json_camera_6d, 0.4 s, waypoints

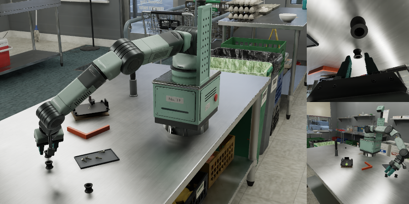R -397 177 1486, -25 59 77, -89 17 -42, 40. Camera 713, -2 -94 -35
{"arm": {"position": [-0.397, 0.177, 1.486], "rotation": [0.380, 0.788, -0.485, -0.892, 0.173, -0.418], "gripper": 0.040}}

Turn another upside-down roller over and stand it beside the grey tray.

{"arm": {"position": [-0.397, 0.165, 1.482], "rotation": [0.380, 0.787, -0.486, -0.892, 0.174, -0.416], "gripper": 0.040}}
